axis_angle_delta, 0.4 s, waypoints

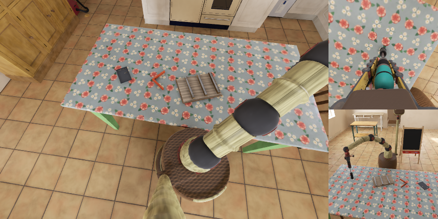R 262 -724 1012, 0 -1 -100, -100 10 0, 34. Base. Camera 30 163 1624, 38 -12 -91, -31 -95 0

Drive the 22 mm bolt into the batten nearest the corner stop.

position: 0.0 0.0 2.9; rotation: 0.92 0.39 0.09 0.2; gripper: 0.0
base: 0.0 0.0 0.0
